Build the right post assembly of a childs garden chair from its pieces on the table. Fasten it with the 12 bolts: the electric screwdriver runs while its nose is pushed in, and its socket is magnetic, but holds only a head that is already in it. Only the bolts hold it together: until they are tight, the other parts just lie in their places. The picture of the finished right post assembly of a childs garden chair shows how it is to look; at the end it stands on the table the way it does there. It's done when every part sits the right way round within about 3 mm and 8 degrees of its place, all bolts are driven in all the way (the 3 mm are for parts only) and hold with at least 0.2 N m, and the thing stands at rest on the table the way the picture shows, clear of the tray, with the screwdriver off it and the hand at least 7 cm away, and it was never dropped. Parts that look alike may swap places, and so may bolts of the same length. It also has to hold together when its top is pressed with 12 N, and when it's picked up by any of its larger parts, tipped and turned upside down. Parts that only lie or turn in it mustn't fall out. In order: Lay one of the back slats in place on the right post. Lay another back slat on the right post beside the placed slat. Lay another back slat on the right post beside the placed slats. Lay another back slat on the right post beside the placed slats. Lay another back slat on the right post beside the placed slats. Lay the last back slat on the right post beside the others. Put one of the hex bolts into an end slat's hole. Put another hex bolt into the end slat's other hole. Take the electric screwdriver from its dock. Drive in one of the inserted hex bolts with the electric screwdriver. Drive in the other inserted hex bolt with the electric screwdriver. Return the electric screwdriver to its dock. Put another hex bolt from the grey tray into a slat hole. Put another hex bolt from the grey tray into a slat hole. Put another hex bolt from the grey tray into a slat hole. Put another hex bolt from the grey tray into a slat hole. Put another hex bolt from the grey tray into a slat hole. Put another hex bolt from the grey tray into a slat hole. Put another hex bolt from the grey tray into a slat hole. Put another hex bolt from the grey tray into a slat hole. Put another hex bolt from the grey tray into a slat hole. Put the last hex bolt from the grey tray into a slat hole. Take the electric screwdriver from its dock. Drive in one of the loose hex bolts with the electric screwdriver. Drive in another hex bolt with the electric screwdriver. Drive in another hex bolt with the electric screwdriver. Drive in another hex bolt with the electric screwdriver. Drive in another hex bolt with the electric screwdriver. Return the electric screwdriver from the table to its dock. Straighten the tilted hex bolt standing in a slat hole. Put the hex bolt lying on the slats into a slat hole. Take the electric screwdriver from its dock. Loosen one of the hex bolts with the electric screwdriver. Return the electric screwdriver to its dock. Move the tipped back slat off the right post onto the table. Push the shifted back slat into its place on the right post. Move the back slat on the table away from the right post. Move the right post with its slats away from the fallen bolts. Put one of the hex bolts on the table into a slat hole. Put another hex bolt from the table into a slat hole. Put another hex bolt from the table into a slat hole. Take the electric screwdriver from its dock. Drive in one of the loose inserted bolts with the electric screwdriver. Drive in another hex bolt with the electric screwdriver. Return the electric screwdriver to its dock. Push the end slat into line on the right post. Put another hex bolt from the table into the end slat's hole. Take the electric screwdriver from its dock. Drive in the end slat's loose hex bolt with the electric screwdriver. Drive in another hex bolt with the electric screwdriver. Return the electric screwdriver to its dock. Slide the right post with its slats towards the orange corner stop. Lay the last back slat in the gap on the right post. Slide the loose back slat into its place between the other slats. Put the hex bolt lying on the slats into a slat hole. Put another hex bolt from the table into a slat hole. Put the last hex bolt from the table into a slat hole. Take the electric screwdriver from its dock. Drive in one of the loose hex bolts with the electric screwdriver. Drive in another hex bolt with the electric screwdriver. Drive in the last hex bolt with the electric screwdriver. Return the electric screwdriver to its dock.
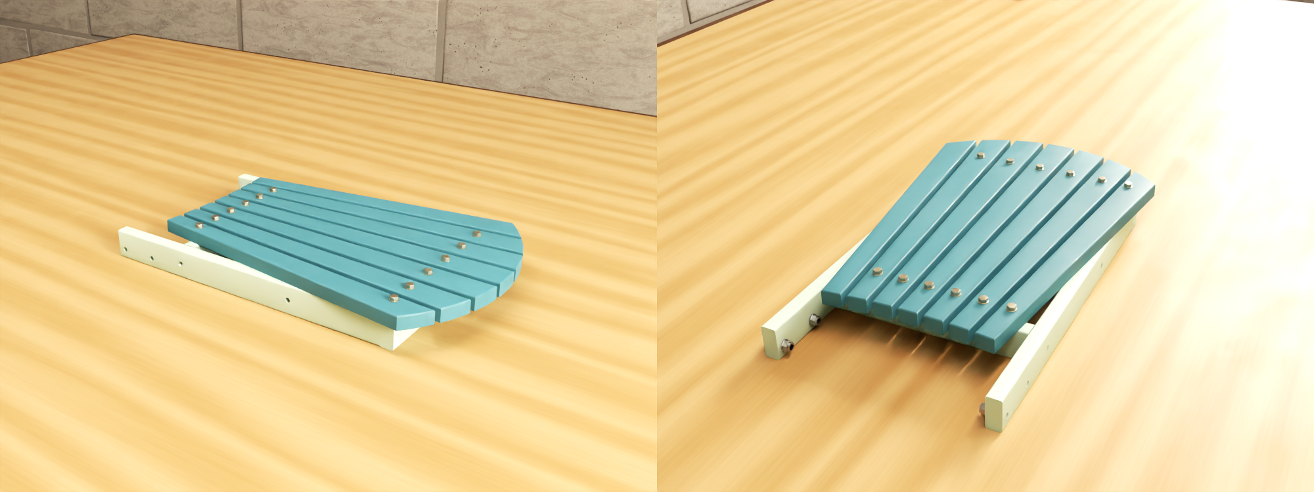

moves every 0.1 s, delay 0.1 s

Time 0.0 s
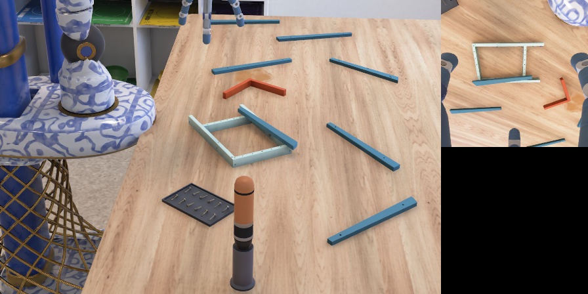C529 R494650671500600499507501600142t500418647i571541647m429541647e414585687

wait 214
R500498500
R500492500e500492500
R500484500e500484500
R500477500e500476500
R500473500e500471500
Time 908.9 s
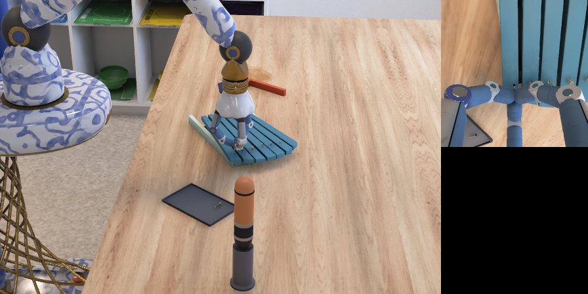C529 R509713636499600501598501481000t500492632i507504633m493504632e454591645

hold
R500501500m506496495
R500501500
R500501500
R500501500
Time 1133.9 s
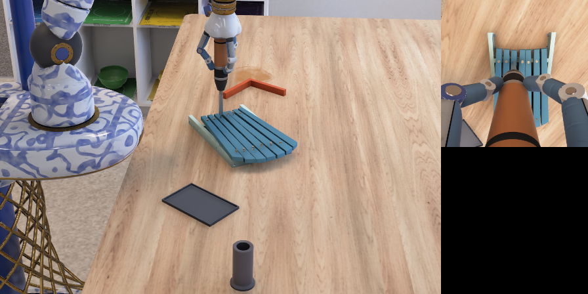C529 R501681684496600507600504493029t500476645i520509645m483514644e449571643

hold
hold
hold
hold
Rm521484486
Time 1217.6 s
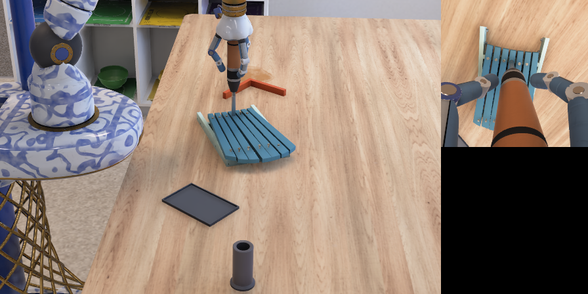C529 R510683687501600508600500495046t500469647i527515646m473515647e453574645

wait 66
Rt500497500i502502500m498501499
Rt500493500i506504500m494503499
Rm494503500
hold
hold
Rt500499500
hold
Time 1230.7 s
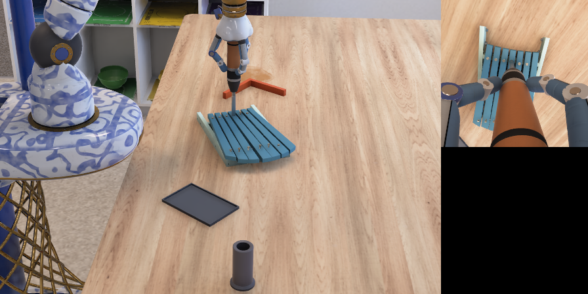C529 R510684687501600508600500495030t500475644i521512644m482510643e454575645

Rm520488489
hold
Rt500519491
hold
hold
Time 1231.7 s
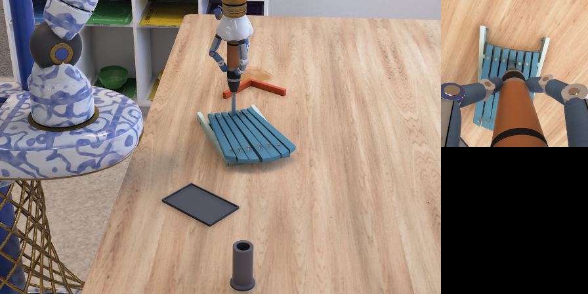C529 R510684687501600508600500495029t500476645i520512644m483510643e454575645

hold
hold
hold
hold
hold
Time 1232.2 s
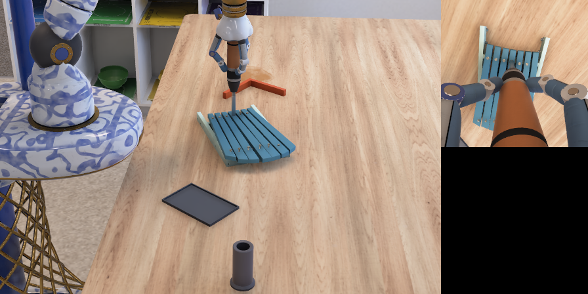C529 R510684687501600508600500495029t500476645i520512644m483510643e454575645

hold
hold
Rm520489488
Ri478484486
hold
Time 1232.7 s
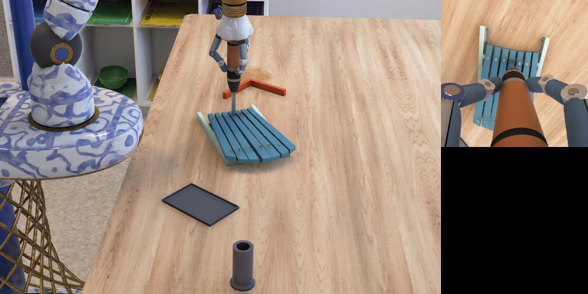C529 R510684687501600508600500495029t500476645i520512644m483510643e454575645

hold
hold
hold
hold
hold
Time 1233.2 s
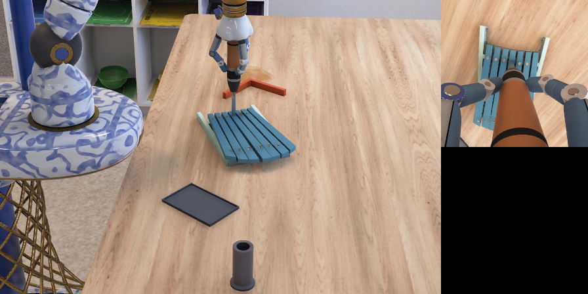C529 R510684687501600508600500495029t500476645i520512644m483510643e454575645

hold
Rm520489489
hold
hold
hold
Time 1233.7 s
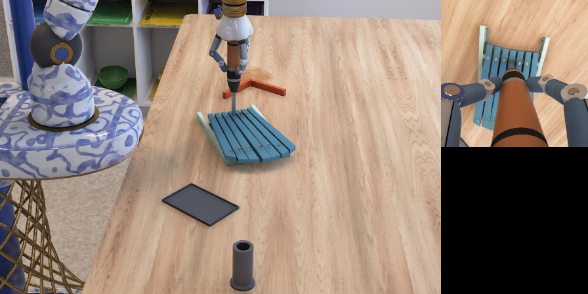C529 R510684687501600508600500495029t500476645i520512644m483510643e454575645

hold
hold
hold
hold
Ri478484486
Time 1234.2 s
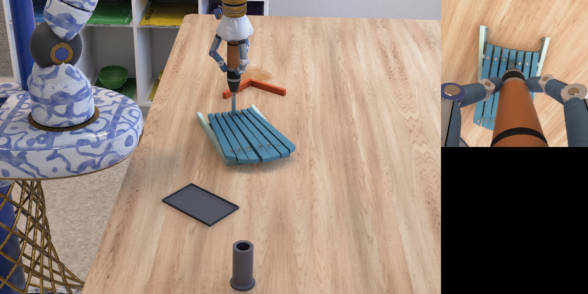C529 R510684687501600508600500495029t500476645i520512644m483510643e454575645

hold
hold
hold
hold
hold
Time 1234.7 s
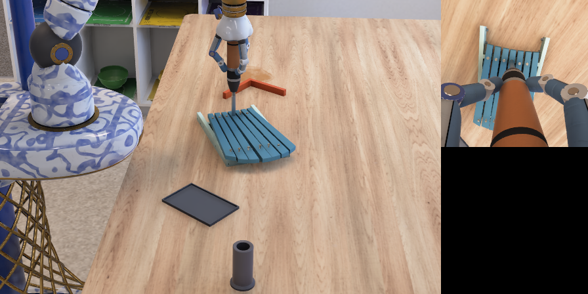C529 R510684687501600508600500495029t500476645i520512644m484510643e454575645

hold
Ri478483486
hold
hold
hold
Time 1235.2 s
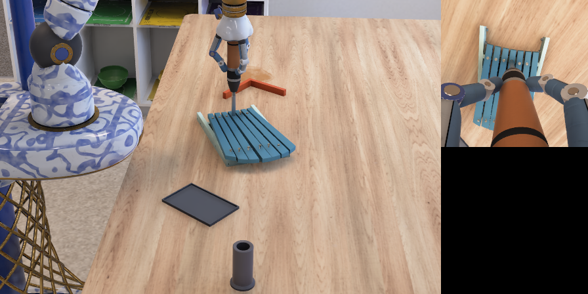C529 R510684687501600508600500495029t500476645i521512644m484510643e454575645

hold
hold
Rm519489489
hold
hold
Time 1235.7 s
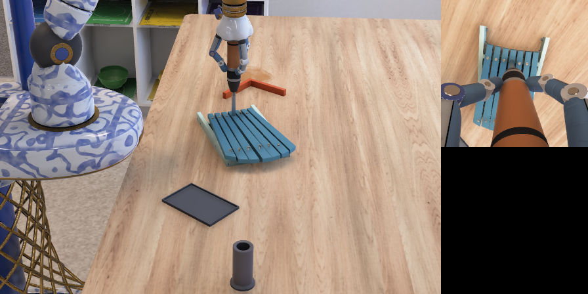C529 R510684687501600508600500495029t500476645i521512645m484510643e454575645

Rt501520491
Rt501520491
Rt501520491
Rt501520491i477484485
hold
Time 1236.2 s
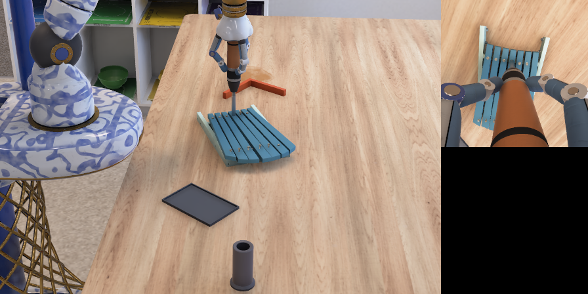C529 R510684687501600508600500495029t500476645i521511645m484510643e454575645

hold
R500500501499500500500
R500500502498501499500t501520490m518489489
R499500503t501520490
R499500504498500499500t501520490
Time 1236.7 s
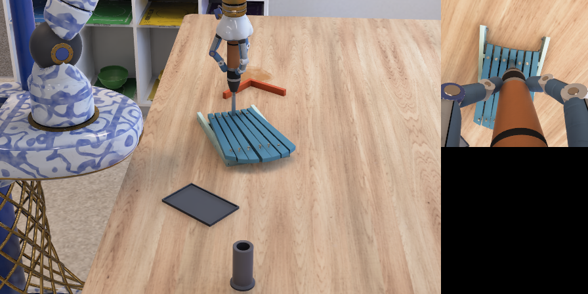C529 R510684687501600506600499494029t500476645i521512644m484510643e453575646

R499500504
R499500505498500499500t501520491i477483485
Rt501519491
Rt501519491
R499501504499500500500t501519491m520489489
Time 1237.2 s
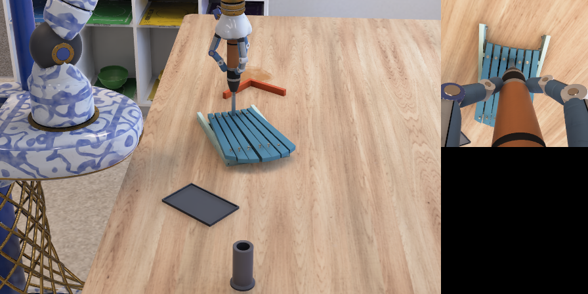C529 R509684688502600504600498494029t500476645i519512644m482510644e453575647

Rt501520491
Rt501520491
hold
hold
Ri479482485
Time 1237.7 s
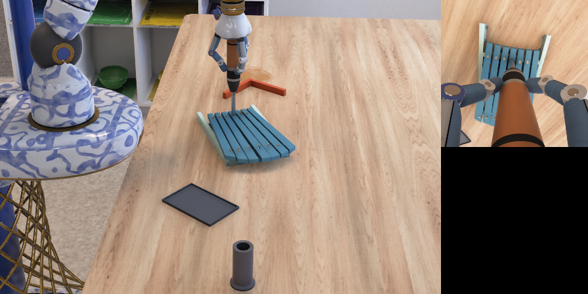C529 R509684688502600503600498494029t500476645i519512644m482510644e453575648

Rm521489488
hold
hold
hold
R500500503m521490488
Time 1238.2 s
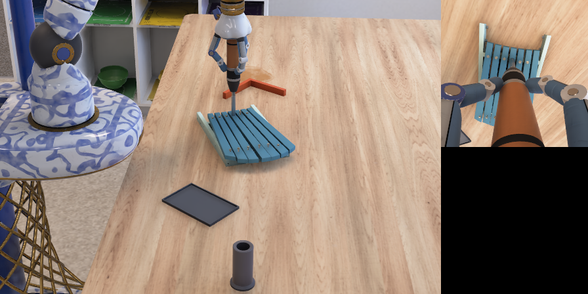C529 R509684688502600503600498494029t500476645i519512644m482510644e453575648

hold
hold
hold
Ri480481486
hold
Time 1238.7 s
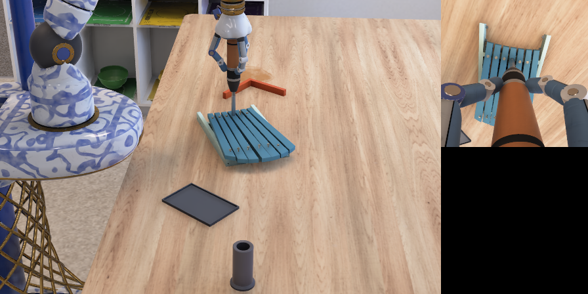C529 R509684688502600503600498494029t500476645i519512644m482510644e453575648

hold
hold
hold
Rm522490488
hold
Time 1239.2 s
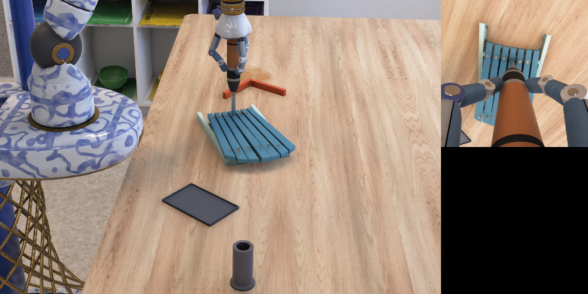C529 R509684688502600503600498494029t500476645i519512644m482510644e453575648

hold
hold
hold
hold
hold
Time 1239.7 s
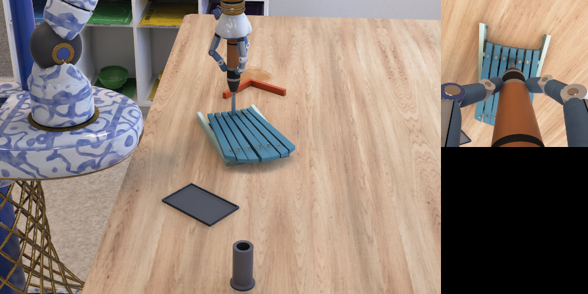C529 R509684688502600503600498494029t500476645i519512644m482511644e453575648

hold
hold
hold
hold
hold
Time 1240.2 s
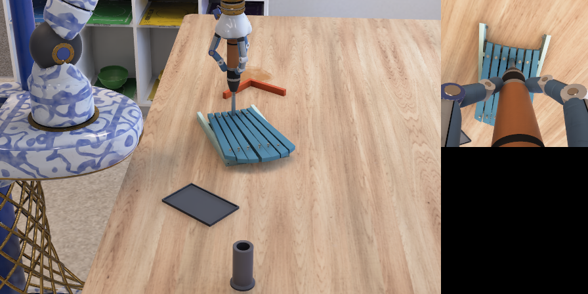C529 R509684688502600503600498494029t500476645i519512644m482511644e453575648

hold
hold
Rm522489487
hold
hold
